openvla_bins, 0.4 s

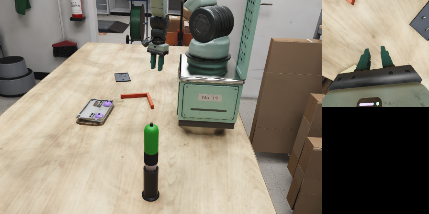R -21 -198 1350, -7 89 46, -83 -31 47, 32. Camera 563, 3 -88 -47

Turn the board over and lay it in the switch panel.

202 120 144 122 206 167 78
